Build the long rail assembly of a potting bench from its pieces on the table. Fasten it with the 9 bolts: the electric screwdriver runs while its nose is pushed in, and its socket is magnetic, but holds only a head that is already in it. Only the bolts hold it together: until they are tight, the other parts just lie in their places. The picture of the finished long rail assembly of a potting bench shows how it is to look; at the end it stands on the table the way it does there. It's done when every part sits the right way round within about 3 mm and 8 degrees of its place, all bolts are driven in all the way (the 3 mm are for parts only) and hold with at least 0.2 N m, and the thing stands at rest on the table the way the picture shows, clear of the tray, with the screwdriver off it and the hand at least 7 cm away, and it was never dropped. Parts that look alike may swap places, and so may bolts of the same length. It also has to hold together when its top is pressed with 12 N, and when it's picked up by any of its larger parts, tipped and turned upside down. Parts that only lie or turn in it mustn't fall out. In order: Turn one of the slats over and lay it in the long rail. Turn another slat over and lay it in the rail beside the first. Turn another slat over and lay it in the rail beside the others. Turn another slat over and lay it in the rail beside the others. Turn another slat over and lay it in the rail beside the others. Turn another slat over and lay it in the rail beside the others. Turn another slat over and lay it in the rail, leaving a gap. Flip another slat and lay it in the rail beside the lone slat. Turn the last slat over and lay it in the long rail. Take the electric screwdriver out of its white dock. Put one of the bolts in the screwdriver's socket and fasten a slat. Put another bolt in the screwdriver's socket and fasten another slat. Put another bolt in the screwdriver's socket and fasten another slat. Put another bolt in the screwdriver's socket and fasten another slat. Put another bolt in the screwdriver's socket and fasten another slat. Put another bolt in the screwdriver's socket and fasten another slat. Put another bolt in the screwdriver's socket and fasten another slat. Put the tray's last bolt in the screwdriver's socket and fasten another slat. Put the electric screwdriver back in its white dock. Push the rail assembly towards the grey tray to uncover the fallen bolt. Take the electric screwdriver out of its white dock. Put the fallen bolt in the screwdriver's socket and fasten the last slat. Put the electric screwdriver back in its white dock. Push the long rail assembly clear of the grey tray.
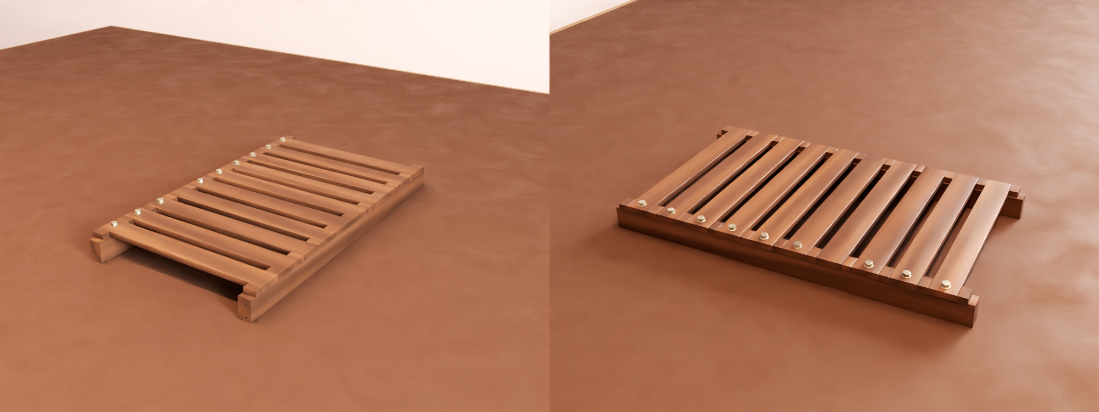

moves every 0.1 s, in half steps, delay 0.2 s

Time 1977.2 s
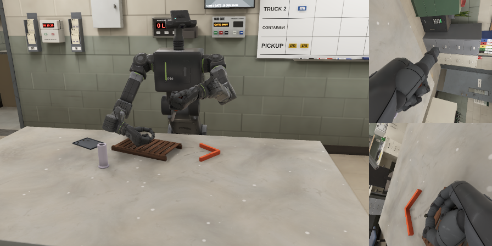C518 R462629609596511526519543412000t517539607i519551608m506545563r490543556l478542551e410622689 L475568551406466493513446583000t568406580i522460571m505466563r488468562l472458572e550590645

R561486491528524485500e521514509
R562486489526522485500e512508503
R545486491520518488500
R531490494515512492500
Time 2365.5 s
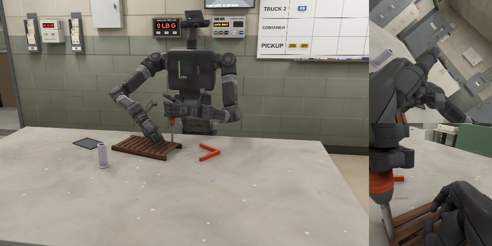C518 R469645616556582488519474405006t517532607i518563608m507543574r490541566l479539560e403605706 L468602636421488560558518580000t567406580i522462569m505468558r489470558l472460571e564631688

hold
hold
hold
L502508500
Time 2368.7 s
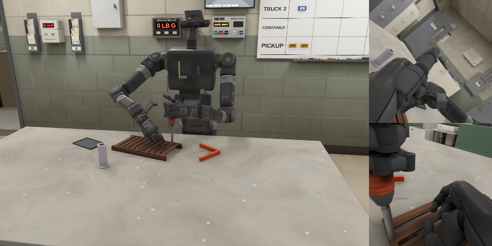C518 R469645616556582488519474405006t517532607i518563608m507543574r490541566l479539560e403605706 L468603636421488560557518580000t568406580i522462569m505468559r489470558l472460571e559633692

L504508500l500500497
hold
hold
L502506502
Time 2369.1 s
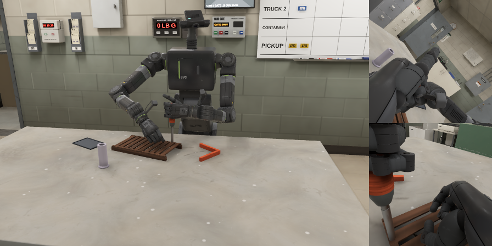C518 R469645616556582489519474405006t517532607i518563608m507543574r490541566l479539560e403605706 L468603636421488560558518580000t568406580i522462569m505468558r489470558l472460571e559633692

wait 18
R502502502
R500512502
R500522502 L502504500e508500499
R502526502
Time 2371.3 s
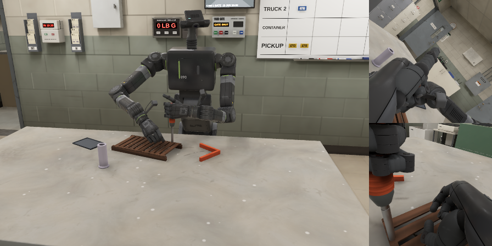C518 R469645616556582488519474405006t517532607i518563608m507543574r490541566l479539560e403605706 L468603636421488560558518580000t568406580i522462569m505468558r489470558l472460571e559633692

R502522500 L504504500e517498494
R502514500 L504502502
R502506502 Le517496494
L502502500
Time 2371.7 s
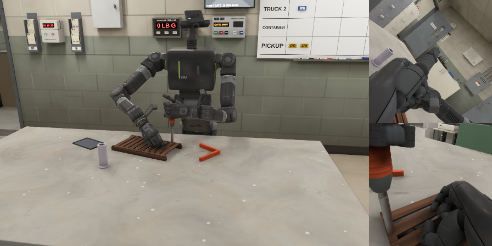C518 R468651616556582488519474405006t518532607i518563608m507543574r490541566l479539560e404607706 L468603636421488560558518580000t568406580i522462569m505468558r489470558l472460571e561632690

R502504502 L502500500e517494492
Rt499499500 L502496500
Rt499498500 L504492500e517494490
L504486502e520492488
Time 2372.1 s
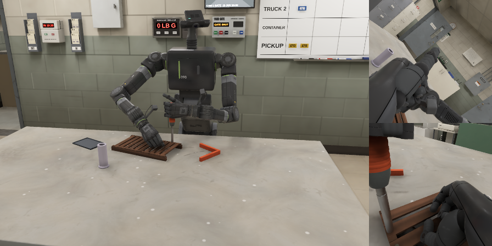C518 R468651616556582488519474405006t518532606i518563608m507543574r490541566l479539560e404607706 L468602636421488560558518580000t568406580i522462569m505468558r489470558l472460571e563631689

R502498504 L504480502
R501492506t498498501 L502474504e516486484
R502480504t498499501 L502482502
R502466502 L502486500e518488484
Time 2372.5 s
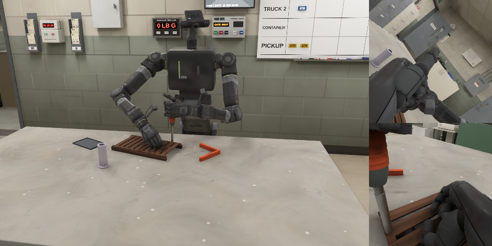C518 R469651616556582489519474405006t518531606i518563608m507543574r490541566l479539560e404607706 L469600636421487560558518580000t567406580i522462569m505468558r489470558l472460571e566630687

R504466500t500501500 L502490500
R502480500
hold
hold
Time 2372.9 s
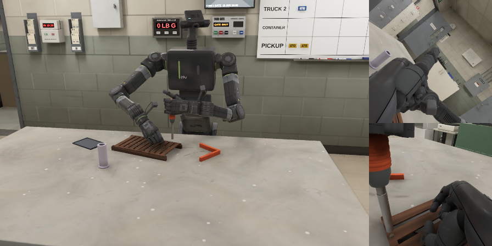C518 R469646616556582489519474405007t517531607i518563608m507543574r490541566l479539560e403605706 L469598636421488560558517580000t567406580i522462569m505468558r489470558l472460571e569628685

hold
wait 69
R502494502 L502492502
R502488502e496488496 L502476502
R496480500500500502500t501499500i500501500 L500462500
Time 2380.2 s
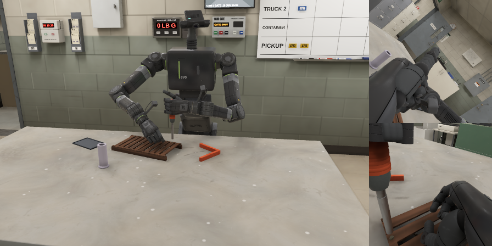C518 R469645616556582489519474405007t517531607i518563608m507543574r490541566l479539560e403605706 L469598636421488560558517580000t567406580i522462569m505468558r489470558l472460571e569628685

R482472496497498506500 L495464487498496498500
R466466494493494507500t500497500i499503500 L492474467498492498500
R447456488490490513500 L486472444498486500500
R430446482488490517500t500497500i500503500 L480462427498482500500
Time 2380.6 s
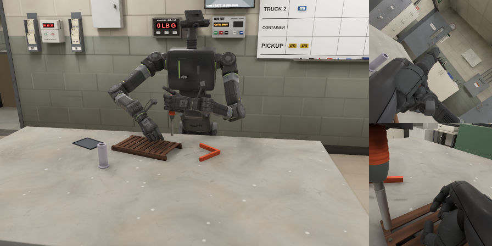C518 R467642615555583488520474406008t518531607i518563608m507543574r490541566l479539560e401602705 L468592634420488559557517580000t567406580i522462569m505468558r489470558l472460571e570626682

R422436479486488518500t500496500i500503500 L477458419498480498500e473458457
R420438481486488518500t500497500 L478460417500478498500
R419434482486488520500t499496500i499504500 L480458415500478498500l500500498
R421434485486488520500 L480456415498478498500
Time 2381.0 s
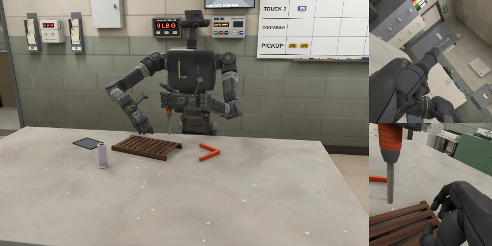C518 R452632611547587485529468410013t517527607i518567608m507543574r490541566l479539560e397596705 L464586620414489550548518586000t567406580i522462569m505468558r489470558l472460571e564619675

R419432484486488518500t499495500i499505500 L482456411498476498500
R417434484486488518500t500497500i500502500 L482456409498476498500
R418436482486488520500t500495500i500505500 L482458411498478498500
R423442483488488519500t500498500i500503500 L481460421498480498500e459426469
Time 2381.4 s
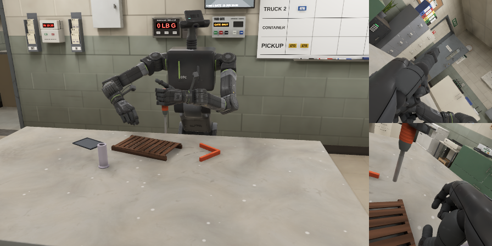C518 R434619606536591479542464416020t516523607i517571608m507543574r490541566l479539560e394590705 L458578600408489537535517592000t567406580i522462569m505468558r489470558l472460571e556609667

R441450487490490515500t499497500i499504499 L487468438500484498500e475432473
R461464491493494511500 L495476459500488498500
R482480496 L500486480500492498500
Rt500499500 L500492496
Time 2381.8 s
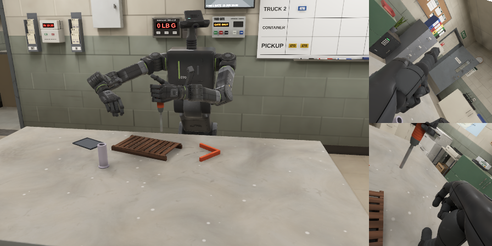C518 R417607601526593473553463424026t516519607i516576608m507543574r490541566l479539560e394583702 L454571583404490525523518596000t567406580i522462569m505468558r489470558l472460571e548595661

hold
R504498502500500500500
hold
hold
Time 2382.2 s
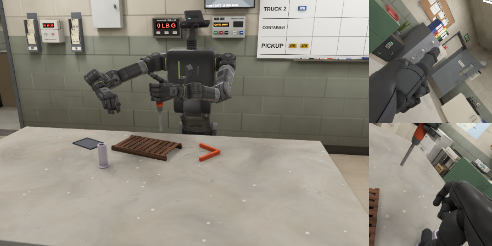C518 R414605601524593472555463425028t516517607i516577607m507543574r490541566l479539560e394581701 L453570580403490522520517597000t567406580i522462569m505468558r489470558l472460571e546592660

L504496502
B501494500
B504484500
B507473501
B509463501
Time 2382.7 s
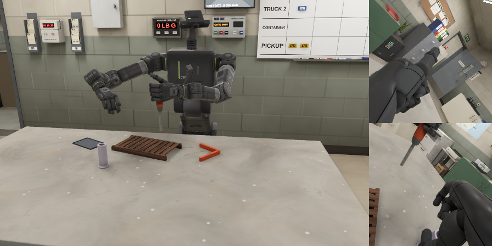C518 R414605601524593472555463425028t516517607i516577607m507543574r490541566l479539560e394581701 L453569580403490521519517597000t567406580i522462569m505468558r489470558l472460571e546592660

B511455501
B512448501
R498496504 B513445501
B514443502
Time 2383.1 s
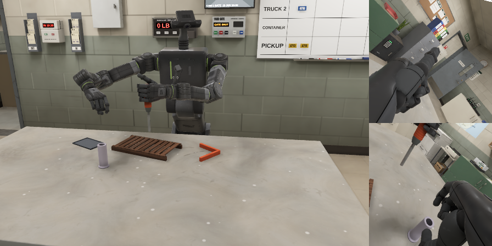C518 R399605599524593472555463425028t516517607i516577607m507543574r490541566l479539560e379581699 L438570578403490521519517597000t567406580i522462569m505468558r489470558l472460571e530592659

B514443502
B513445501
B512451501
B510458501
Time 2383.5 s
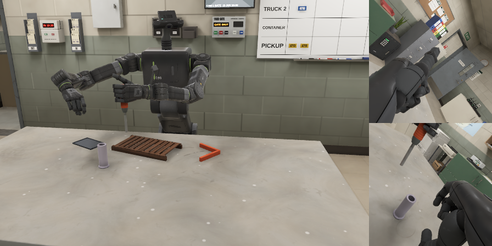C518 R374605597525593472555463425028t516517607i516577607m507543574r490541566l479539560e354581697 L413570576403490521519517597000t567406580i522462569m505468558r489470558l472460571e506592657

B508466501
B506476500
B503487500
hold
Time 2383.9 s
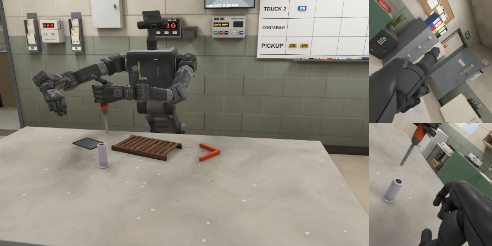C518 R355605595525593472555463425028t516517607i516577607m507543574r490541566l479539560e335581696 L394570575403491520518517597000t567406580i522462569m505468558r489470558l472460571e487593656

hold
hold
hold
hold
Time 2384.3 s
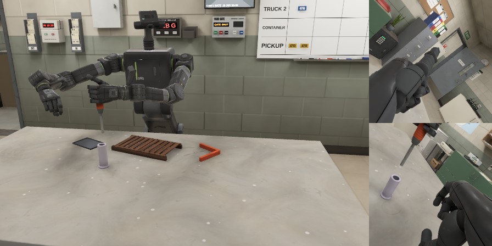C518 R352605595525593472555463426028t516517607i516577607m507543574r490541566l479539560e331581695 L392569575403490520518517597000t567406580i522462569m505468558r489470558l472460571e484593656

hold
hold
hold
hold
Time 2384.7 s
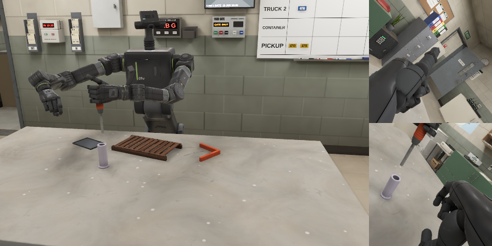C518 R351605595525593472555463426028t516517607i516577607m507543574r490541566l479539560e331581695 L391570575403490520519517597000t567406580i522462569m505468558r489470558l472460571e483592656

hold
hold
hold
L500506504
L497520506e496502502
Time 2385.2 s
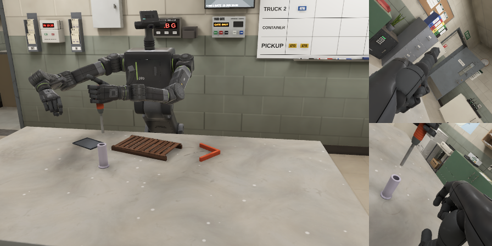C518 R352605595525593472555463426028t516517607i516577607m507543574r490541566l479539560e331581695 L392570575403490520518517597000t567406580i522462569m505468558r489470558l472460571e484592656

L495534507500502500500e496506504
L495540505e494508503
L495538505e494506503
L500528504e498502502
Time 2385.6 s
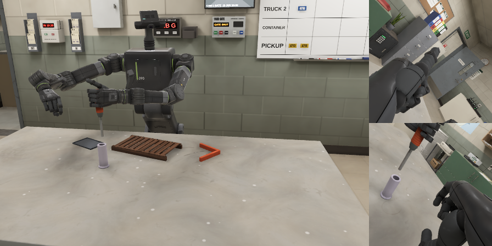C518 R352605595525593472555463426028t516517607i516577607m507543574r490541566l479539560e331581695 L390575575403490521519517597000t567406580i522462569m505468558r489470558l472460571e483594657

L502514504
L504506504500500500500
hold
hold
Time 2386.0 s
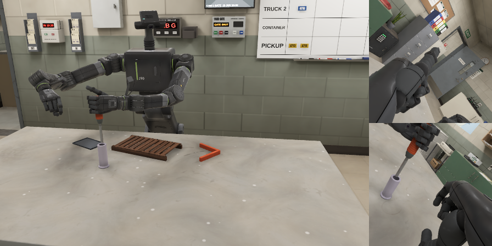C518 R352605595525593472555463426028t516517607i516577607m507543574r490541566l479539560e331581695 L390581575403490521519517597000t567406580i522462569m505468558r489470558l472460571e483595657

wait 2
L504498502
L504502502e500492498
L502506502
L504506500
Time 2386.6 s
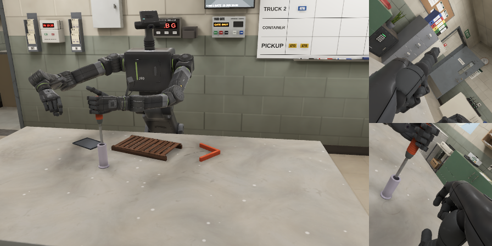C518 R352605595525593472555463426028t516517607i516577607m507543574r490541566l479539560e331581695 L390581576403489521519517597000t567406580i522462569m505468558r489470558l472460571e483596657

L502506500e498494498
L504506500
L504504500
hold
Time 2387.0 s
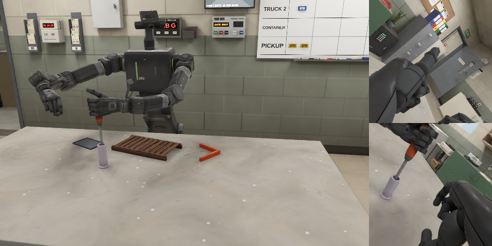C518 R352605595525593472555463426028t516517607i516577607m507543574r490541566l479539560e331581695 L389583575403489521519517597000t567406580i522462569m505468558r489470558l472460571e483595657

hold
hold
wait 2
L504500502
L504510502e498496500
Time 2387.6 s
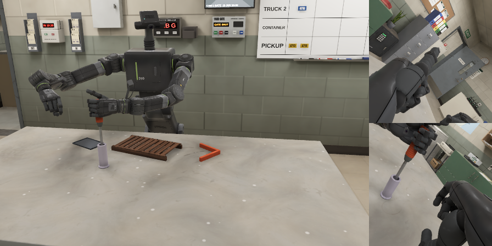C518 R352605595525593472555463426028t516517607i516577607m507543574r490541566l479539560e331581695 L390584575403489521519517597000t567406580i522462569m505468558r489470558l472460571e483595657

L502524504e496496502
L502538502
L502548502e481498504
L502552502
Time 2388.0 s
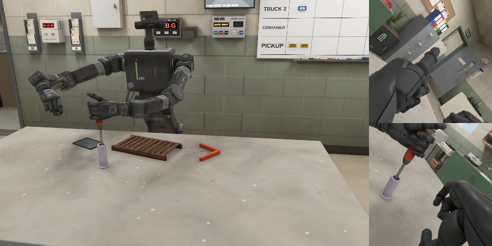C518 R352605595525593472555463426028t516517607i516577607m507543574r490541566l479539560e331581695 L390588575403490521519517597000t567406580i522462569m505468558r489470558l472460571e483595657

L504548502e473486503
L502540504
L504528504
L504514504
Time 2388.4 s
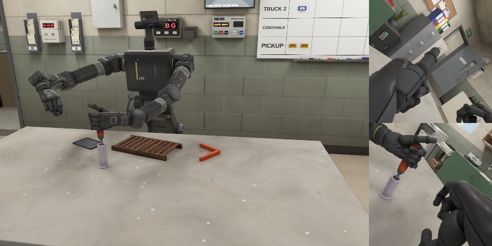C518 R352605595525593472555463426028t516517607i516577607m507543574r490541566l479539560e331581695 L390600574403489521519517597000t567406580i522462569m505468558r489470558l472460571e479595658

L504500504
hold
hold
hold
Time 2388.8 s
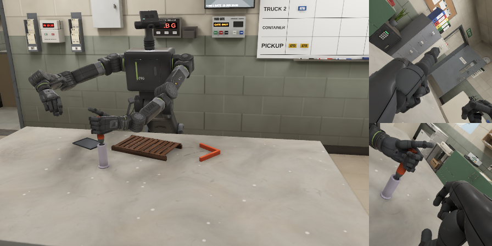C518 R352605595525593472555463426028t516517607i516577607m507543574r490541566l479539560e331581695 L389603575403489521519518597000t567406580i522462569m505468558r489470558l472460571e474592659

hold
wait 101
L504496502498496500500
L502496502498492500500
L502496502500488498500
